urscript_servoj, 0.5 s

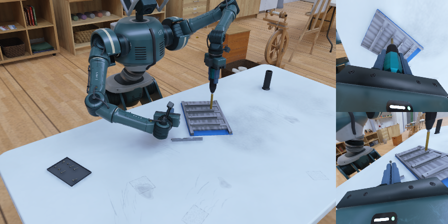R joints 55 34 -69 72 -35 94 -100, 391 -74 852, -64 76 -12, 76 65 1, 2. L joints 129 39 -123 112 -65 75 -39, 411 168 956, 1 1 -100, 99 -17 1, 34. Torso joints 308. Base. Camera 1356 -873 1575, -67 54 -50, 62 79 3
servoj([0.9518, 0.5868, -1.2036, 1.2524, -0.6179, 1.6423, -1.7443]) # right
rq_move(251) # right
servoj([2.2510, 0.6840, -2.1393, 1.9593, -1.1299, 1.3124, -0.6726]) # left
rq_move(177) # left
set_torso([0.308])
set_base([0.000, 0.000, 0.0000])

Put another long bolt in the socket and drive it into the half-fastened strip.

servoj([0.9529, 0.5819, -1.2036, 1.2475, -0.6174, 1.6421, -1.7422]) # right
rq_move(255) # right
servoj([2.2370, 0.6889, -2.1454, 1.9611, -1.1368, 1.2963, -0.6755]) # left
rq_move(254) # left
